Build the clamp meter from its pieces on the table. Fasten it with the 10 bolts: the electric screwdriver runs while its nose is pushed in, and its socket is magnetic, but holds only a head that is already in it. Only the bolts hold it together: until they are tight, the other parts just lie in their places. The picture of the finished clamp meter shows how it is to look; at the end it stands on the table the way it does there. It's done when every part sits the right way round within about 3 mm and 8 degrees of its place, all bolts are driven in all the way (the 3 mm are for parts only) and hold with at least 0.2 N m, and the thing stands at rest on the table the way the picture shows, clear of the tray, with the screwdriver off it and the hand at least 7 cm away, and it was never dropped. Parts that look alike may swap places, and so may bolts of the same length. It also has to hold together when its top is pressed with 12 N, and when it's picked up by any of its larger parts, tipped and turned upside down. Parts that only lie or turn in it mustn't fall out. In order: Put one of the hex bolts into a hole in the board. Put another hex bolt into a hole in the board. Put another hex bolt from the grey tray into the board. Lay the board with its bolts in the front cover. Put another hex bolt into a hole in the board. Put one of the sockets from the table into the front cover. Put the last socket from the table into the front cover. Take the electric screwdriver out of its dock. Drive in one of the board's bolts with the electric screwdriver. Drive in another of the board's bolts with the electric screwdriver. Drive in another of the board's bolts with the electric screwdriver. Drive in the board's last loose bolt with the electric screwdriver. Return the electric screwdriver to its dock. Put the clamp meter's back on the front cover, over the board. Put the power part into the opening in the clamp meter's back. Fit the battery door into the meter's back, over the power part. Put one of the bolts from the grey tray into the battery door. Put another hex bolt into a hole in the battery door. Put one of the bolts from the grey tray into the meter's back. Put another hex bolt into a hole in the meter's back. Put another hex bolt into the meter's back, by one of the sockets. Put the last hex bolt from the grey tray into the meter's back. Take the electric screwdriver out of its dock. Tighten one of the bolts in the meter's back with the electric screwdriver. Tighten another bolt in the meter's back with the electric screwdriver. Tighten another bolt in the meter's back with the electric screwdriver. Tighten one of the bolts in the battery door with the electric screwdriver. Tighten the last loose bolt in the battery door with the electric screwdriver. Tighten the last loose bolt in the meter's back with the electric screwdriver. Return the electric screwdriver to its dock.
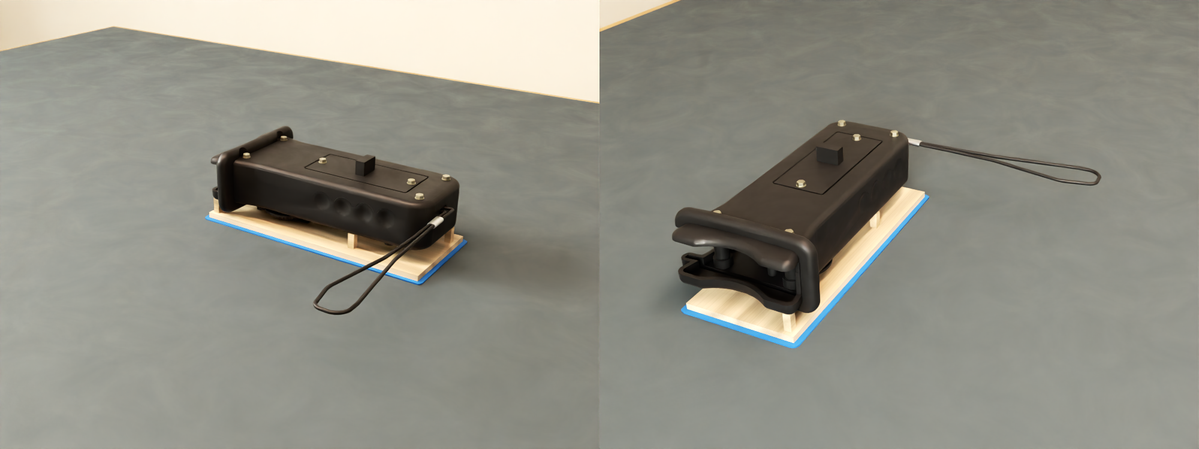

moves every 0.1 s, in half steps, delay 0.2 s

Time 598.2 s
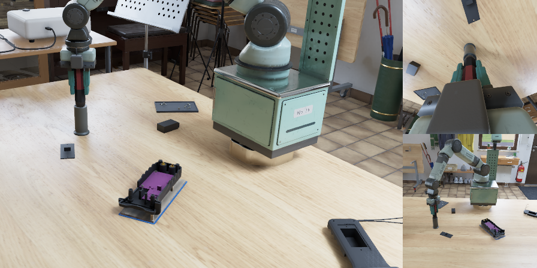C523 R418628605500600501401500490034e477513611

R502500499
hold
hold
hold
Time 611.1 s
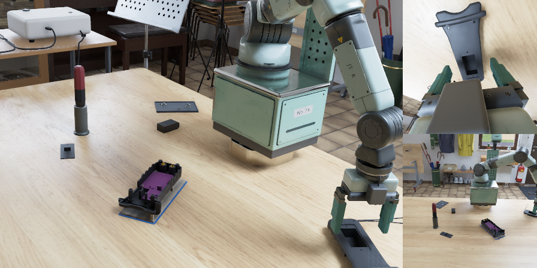C523 R594648471499600501401499490092e564527513

hold
hold
hold
hold
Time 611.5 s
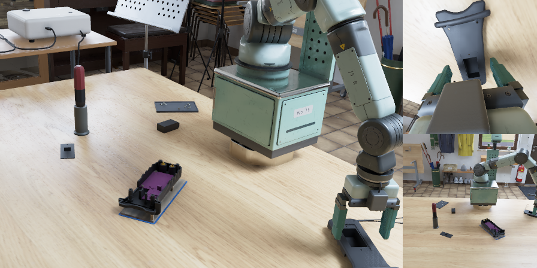C523 R595649471499600501401499490092e564528513

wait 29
R498506501
R495512503
R495522503
R496528502497500499500
R497526499
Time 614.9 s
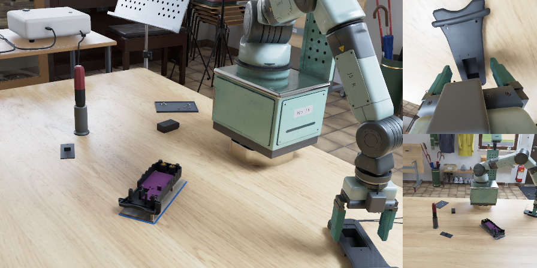C523 R594652472499600501401499490092e564530512

R497518499
R500508500
hold
R500500500
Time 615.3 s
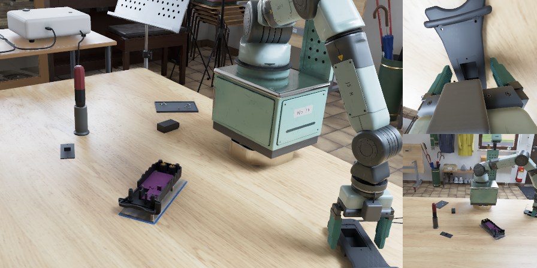C523 R594656472500600500401500490092e565532511

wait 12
R500500500500500500460
R500500500500500500460
R500500500500500500460
R500500500500500500460
R500500500500500500460
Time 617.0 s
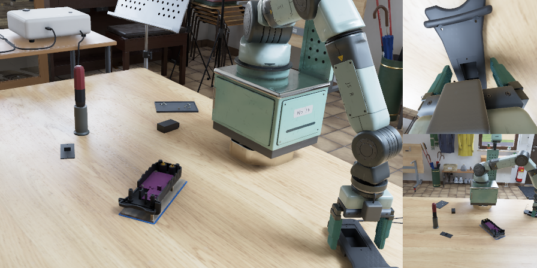C523 R593656472500600500401500490081e565532511

R500500500500500500490
R500500500500500500490
R500500500500500500490
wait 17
R500496500
R498494501
R498488501
R498484501
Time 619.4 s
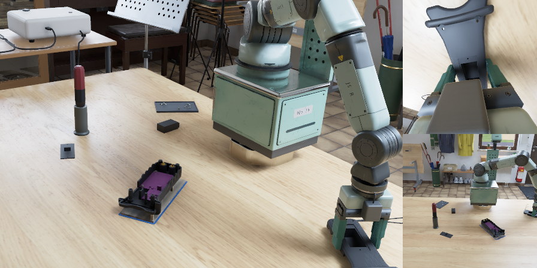C523 R594655472500600500401500490073e564532512

R496478500
R492474502
R483466502502502499500
R470456503502504499500
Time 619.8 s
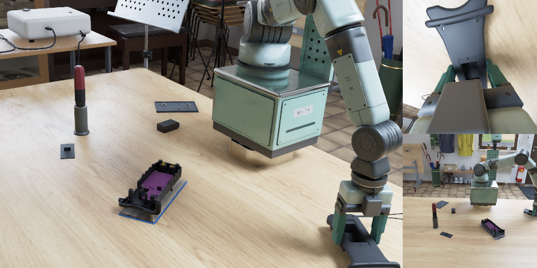C523 R593652472500600500401500490073e563528513

R456446506500506500500
R448440512500506500500e455448526
R436438515501508502500
R426440518501508502500
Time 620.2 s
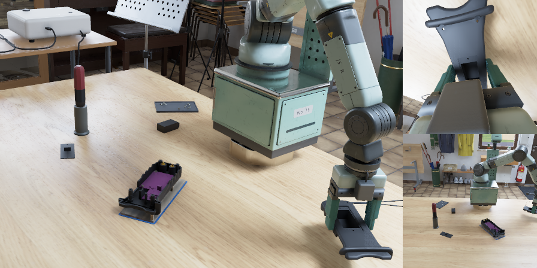C523 R585642473500600500400500493073e555518517

R419448521500510500500
R412458525500512500500
R406472530500512500500
R406484534500512500500
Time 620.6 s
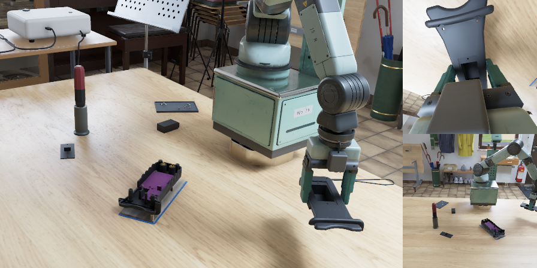C523 R569630477500600500400500500073e544507525

R404492540501512502500
R405496543501512502500
R404496549500514500500
R403494551502514499500
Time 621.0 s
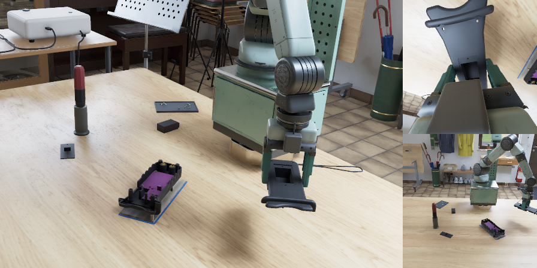C523 R549626485499600500400499509073e534501532

R407498547500514500500
R407506547501514502500
R413516549501512502500
R416524552500512500500
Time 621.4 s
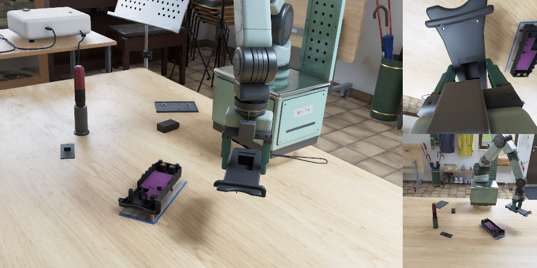C523 R528626496500600500402500519073e524498540

R423530548500512500500
R432532544500512500500
R448534539500508500500
R462532532501506502500
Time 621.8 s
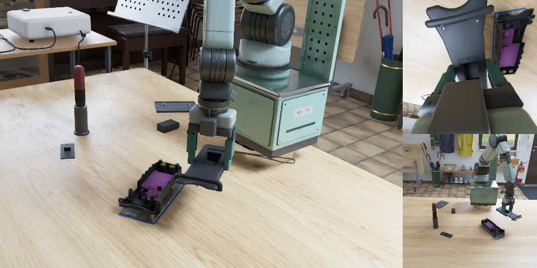C523 R509633508500600500404500529073e514500543

R474522519501504502500
R485512510
R491506504500502500500
hold
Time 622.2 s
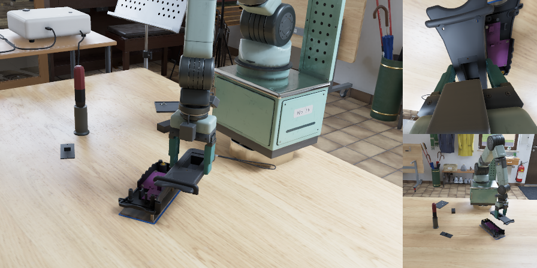C523 R503638513499600500405499532073e510503542

hold
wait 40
R492500502
R478502506
R460504513
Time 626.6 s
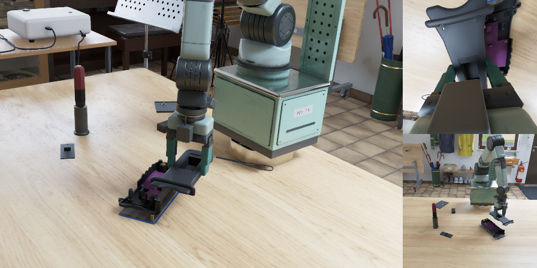C523 R502638513499600500406499533073e509504542

R436506520
R427510524499498503500e448516530
R435516522
R458518514
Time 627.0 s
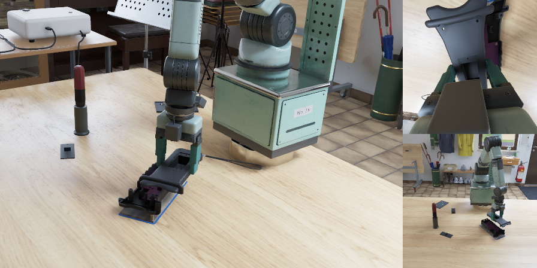C523 R491639516499600500406499533073e500506548

R477516507
R492512502
hold
hold
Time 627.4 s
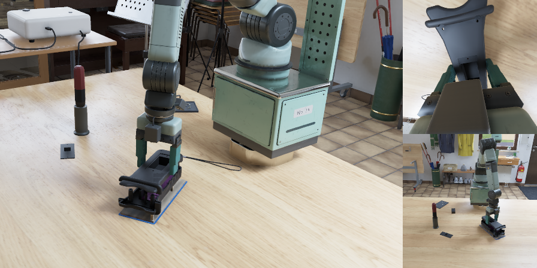C523 R484643519498600500405498532073e496509549

hold
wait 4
R500502500
R500510500
R500518500
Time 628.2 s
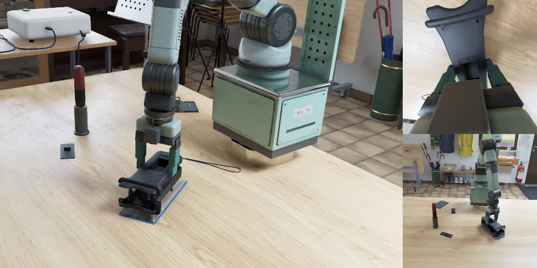C523 R484643519498600500405498532073e496509548

R500516500
hold
hold
hold
